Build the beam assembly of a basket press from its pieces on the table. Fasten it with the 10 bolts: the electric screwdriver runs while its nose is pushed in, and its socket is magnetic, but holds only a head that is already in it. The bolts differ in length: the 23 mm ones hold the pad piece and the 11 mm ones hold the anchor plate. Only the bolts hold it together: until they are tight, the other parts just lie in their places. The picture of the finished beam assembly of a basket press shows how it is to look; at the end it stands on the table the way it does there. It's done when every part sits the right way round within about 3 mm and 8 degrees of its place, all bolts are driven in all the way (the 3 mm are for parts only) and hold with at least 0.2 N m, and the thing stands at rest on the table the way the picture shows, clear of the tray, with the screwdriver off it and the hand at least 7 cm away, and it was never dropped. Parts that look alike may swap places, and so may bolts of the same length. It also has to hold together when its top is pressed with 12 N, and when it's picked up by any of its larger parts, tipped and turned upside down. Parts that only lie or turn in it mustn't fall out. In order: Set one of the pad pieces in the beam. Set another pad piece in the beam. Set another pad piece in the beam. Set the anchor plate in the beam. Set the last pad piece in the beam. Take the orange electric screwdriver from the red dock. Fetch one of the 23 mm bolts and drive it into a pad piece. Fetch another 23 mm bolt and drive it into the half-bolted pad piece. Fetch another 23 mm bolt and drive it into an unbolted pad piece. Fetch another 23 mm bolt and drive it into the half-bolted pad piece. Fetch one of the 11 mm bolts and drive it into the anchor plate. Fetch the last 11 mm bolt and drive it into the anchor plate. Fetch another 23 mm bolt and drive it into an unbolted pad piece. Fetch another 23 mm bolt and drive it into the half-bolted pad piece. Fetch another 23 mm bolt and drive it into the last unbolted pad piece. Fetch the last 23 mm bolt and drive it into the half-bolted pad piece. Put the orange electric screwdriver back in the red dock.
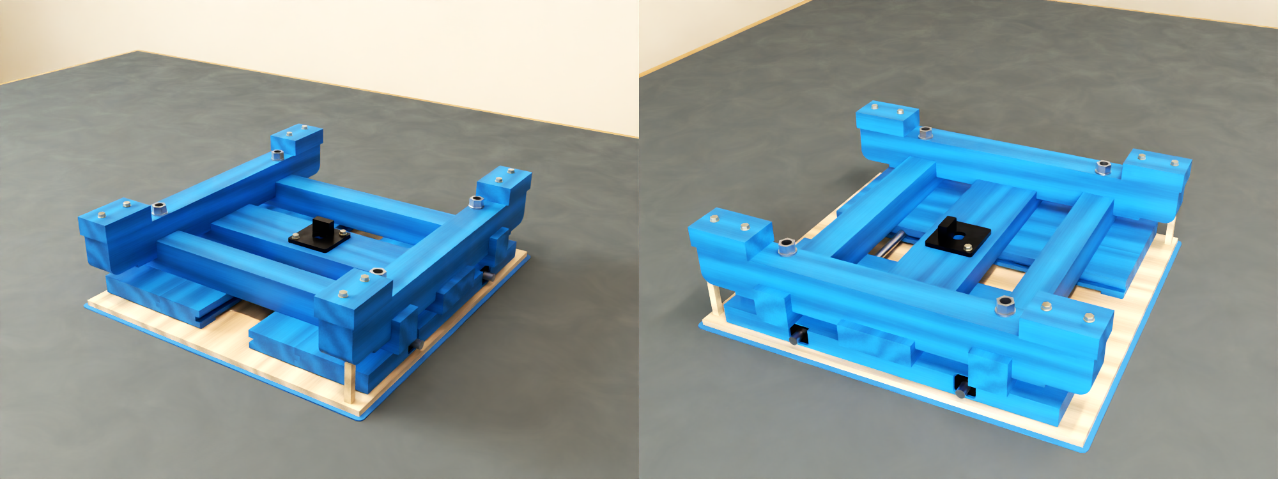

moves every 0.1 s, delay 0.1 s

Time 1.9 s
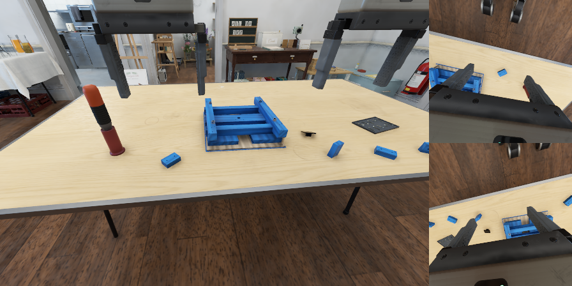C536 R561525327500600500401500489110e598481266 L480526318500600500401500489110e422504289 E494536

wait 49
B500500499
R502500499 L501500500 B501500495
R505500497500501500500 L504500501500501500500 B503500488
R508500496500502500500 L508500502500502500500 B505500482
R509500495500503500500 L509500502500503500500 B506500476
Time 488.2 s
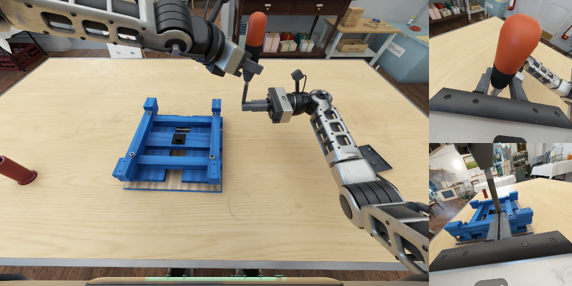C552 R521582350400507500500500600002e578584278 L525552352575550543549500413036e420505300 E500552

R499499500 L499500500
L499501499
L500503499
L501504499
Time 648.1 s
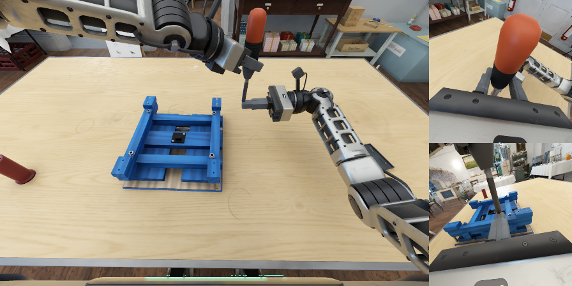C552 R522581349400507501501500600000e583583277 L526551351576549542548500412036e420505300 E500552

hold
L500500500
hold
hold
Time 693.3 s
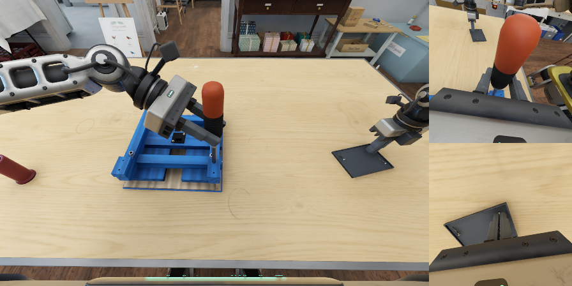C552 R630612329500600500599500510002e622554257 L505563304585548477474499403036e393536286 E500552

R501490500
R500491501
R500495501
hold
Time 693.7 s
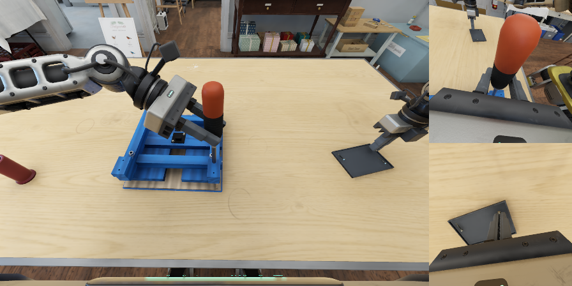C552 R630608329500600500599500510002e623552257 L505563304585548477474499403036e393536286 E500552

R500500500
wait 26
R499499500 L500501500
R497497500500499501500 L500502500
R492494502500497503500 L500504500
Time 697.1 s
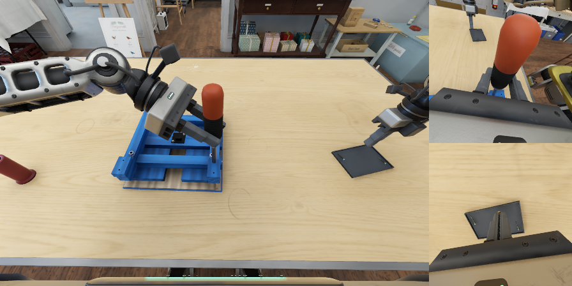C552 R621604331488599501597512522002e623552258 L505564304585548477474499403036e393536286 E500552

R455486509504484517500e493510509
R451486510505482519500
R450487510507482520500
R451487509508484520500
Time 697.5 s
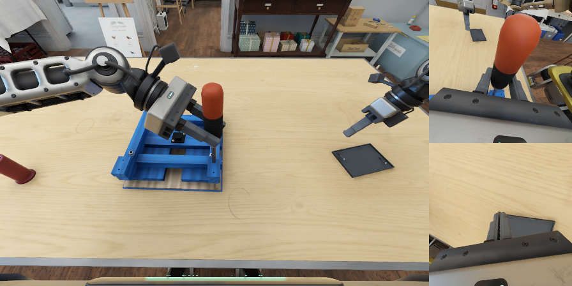C552 R601597334462592501582533547002e620555262 L504563304585548477474499403036e393536286 E500552

R452487509509484519500 L500504499
R452487510510485519500
R452488510511486519500
R453489509513486519500
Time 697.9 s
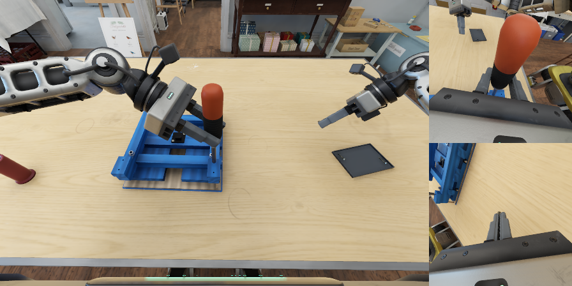C552 R579591339436577501556545570002e615560266 L504563304585548477474500403036e393536286 E500552

R452488509514487519500 L500504500
R452489508514489519500
R453489509515490519500e477522507
R453490509516491519500
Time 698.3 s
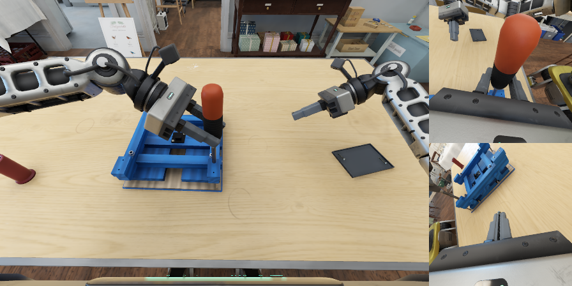C552 R558586342417555502528540587002e608568270 L504564304585548477474499403036e393536286 E500552

R453492509517492519500 L500504500
R454493509517494519500
R455494509517495518500
R460494508515496516500
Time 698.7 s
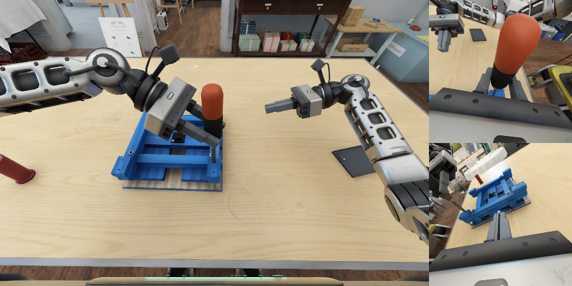C552 R537582346404528502508520598002e596577274 L504564304585548477474499403036e393536286 E500552

R467496507513497514500 L500504500
R475497506510498511500
R483498503507499507500 L501504500
R490498502504500504500
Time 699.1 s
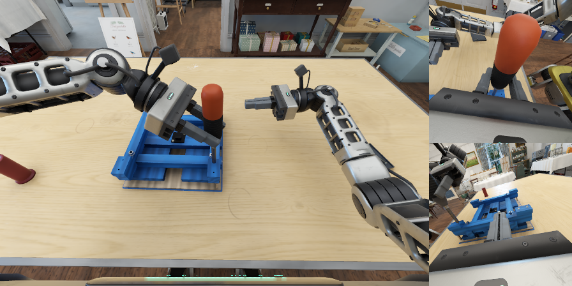C552 R523580349400509501501503600002e584582277 L504564304585548477474499403036e393536286 E500552

hold
L500504500
hold
hold
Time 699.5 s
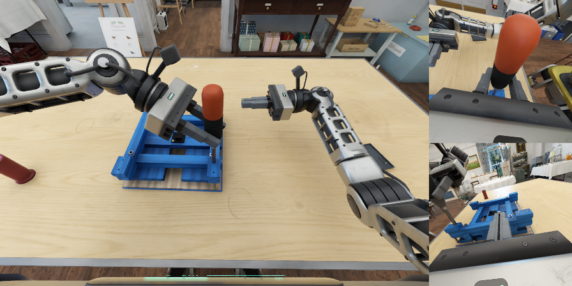C552 R522579349400506501501501600002e582583277 L504564304585548477474499403036e393536286 E500552

hold
L500504500
hold
L501505500
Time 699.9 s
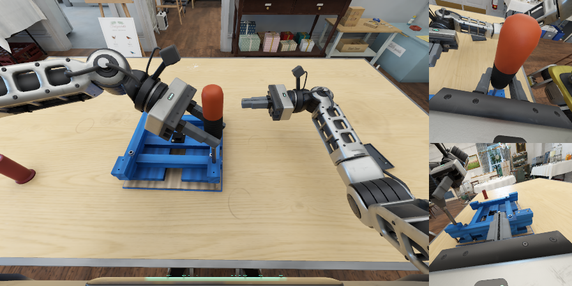C552 R522579349400506501501501600002e582583277 L504564304585548477474499403036e393537286 E500552

hold
L500505499
hold
hold
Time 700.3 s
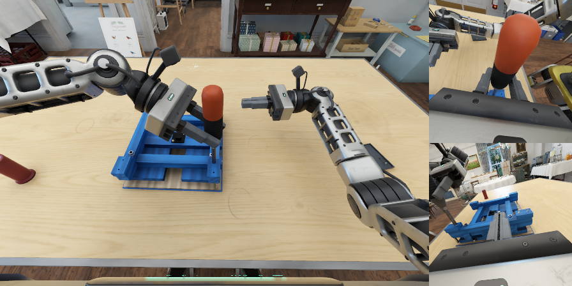C552 R522579349400506501501501600002e582583277 L504564304585548477474500403036e393537286 E500552

hold
hold
hold
hold
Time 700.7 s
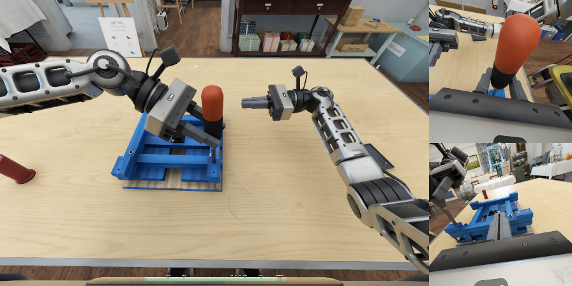C552 R522579349400506501501501600002e582583277 L504564304585548477474500403036e393537286 E500552

hold
hold
L500504500
hold
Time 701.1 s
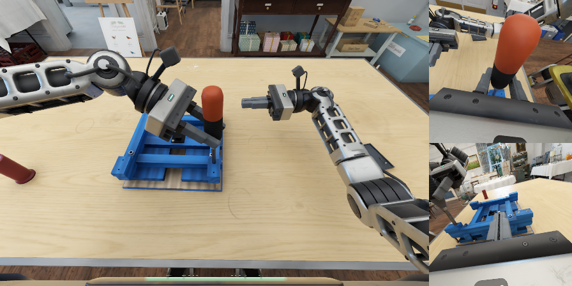C552 R522579349400506501501501600002e582583277 L504564304585548477474500403036e393537286 E500552

hold
hold
hold
L500504500
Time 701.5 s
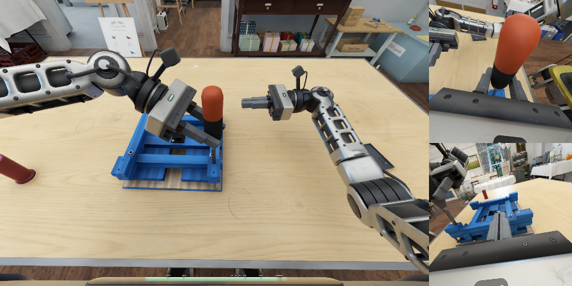C552 R522579349400506501501501600002e582583277 L504565304585548477474499403036e393537286 E500552

hold
hold
hold
hold
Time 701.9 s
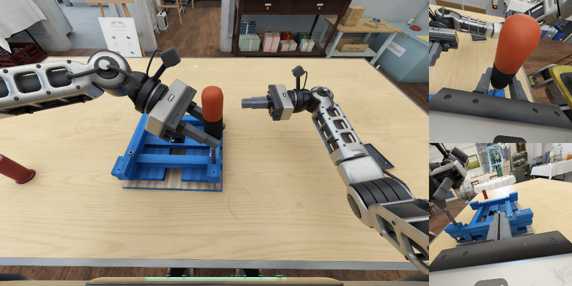C552 R522579349400506501501501600002e582583277 L504565304585548477474499403036e393537286 E500552

hold
hold
hold
hold
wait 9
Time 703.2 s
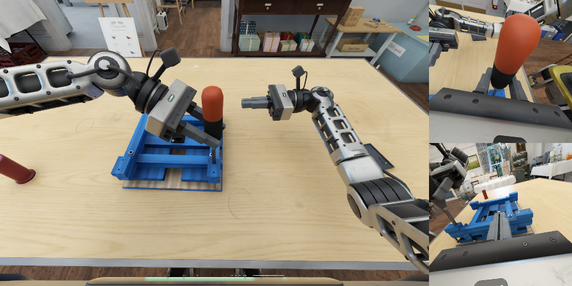C552 R522579349400506501501501600002e582583277 L504565304585548477474499403036e393537286 E500552

hold
hold
hold
hold
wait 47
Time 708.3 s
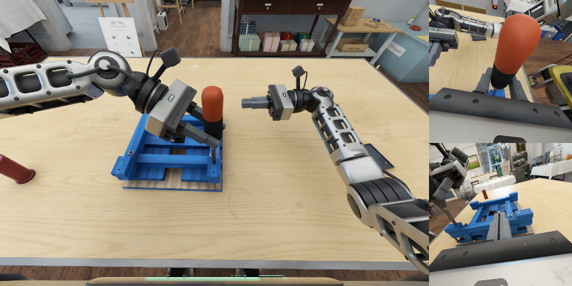C552 R522579349400506501501501600002e582583277 L504565304585548477474499403036e393537286 E500552

hold
hold
L500503500
L500501500
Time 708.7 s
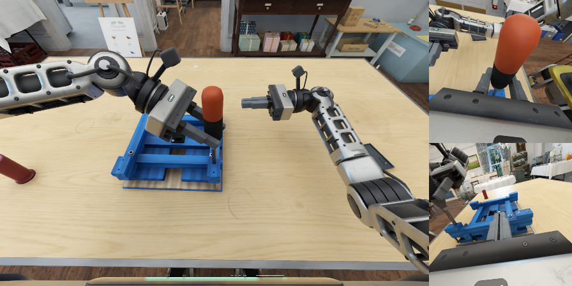C552 R522579349400506501501501600002e582583277 L504565304585548477474499403036e393537286 E500552

L500498500
L500493501
L501488503500499501500
L505481508500496501500
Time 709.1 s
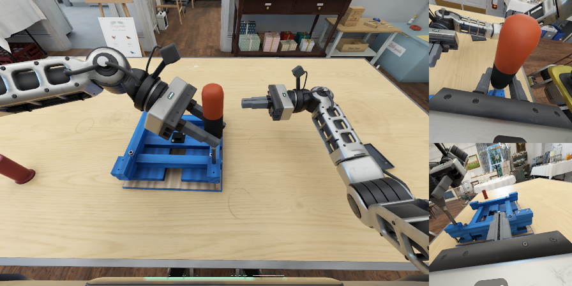C552 R522580349400506501501501600002e582583277 L505563304584548477474499403036e393536286 E500552

L509477514501493501500
L513476523501489501500
L515477531500486501500e511476510
Re498500500 L517478536500483501500
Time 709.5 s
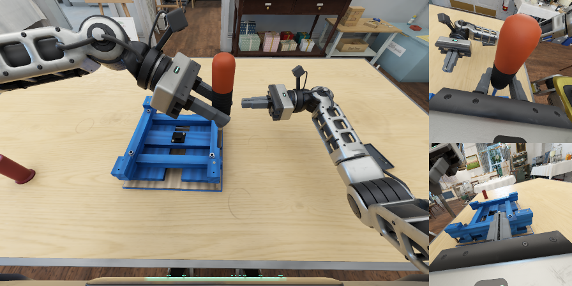C552 R522579349400506501501501600002e582583277 L509553312586550488487499401036e395530289 E500552

L518480540501481501500
L519482543501480500500e520469511
R500499500501500500500 L520482544501479499500
L519486543501480499500
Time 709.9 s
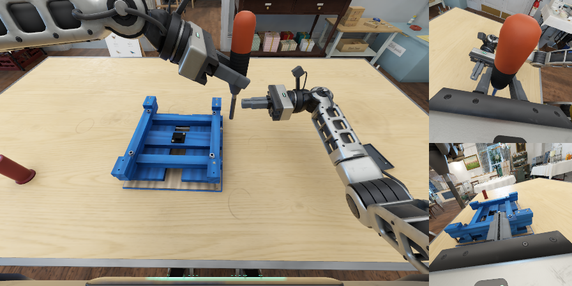C552 R521580349400506501501501600002e582583277 L518546330585551513516499401036e403518294 E500552

L518490541501481499500
L515495535501483498500
L512498528501487498500
L508501520501490499500e524477500
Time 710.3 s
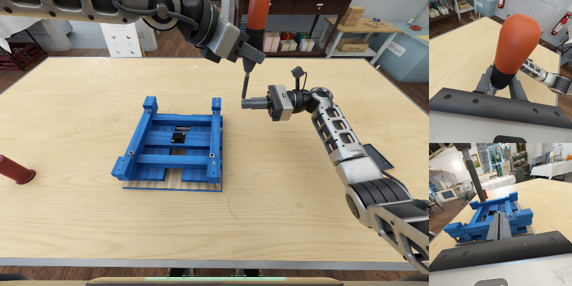C552 R521580349400506501501500600002e582583277 L525543347579550535541499409036e416504297 E500552

L506503514501493499500
L503503506e511490499
L500503502
hold
